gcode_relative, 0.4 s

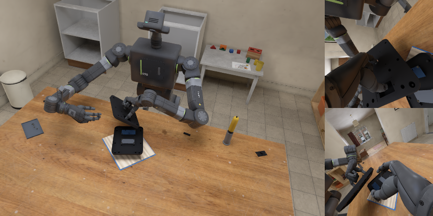R 456 -192 238, -70 60 -39, 63 78 9, 58, tips 15 10 124, 24 83 126, 7 84 125, -10 40 66, -21 39 60. L 353 -64 184, 36 -50 -79, 85 52 6, 46, tips 15 -5 125, 15 -87 125, 7 -45 62, -10 -43 56, -22 -42 51. Base. Camera 1322 364 1126, -75 -17 -65, -28 96 7

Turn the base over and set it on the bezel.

T1 G91 G1 X-17.6 Y-18.7 Z13.7 A-10.1 B-12.1 C2.4 S57.9
T2 G91 G1 X13.7 Y14.3 Z-13.1 A9.0 B5.9 C-2.6 S30.9
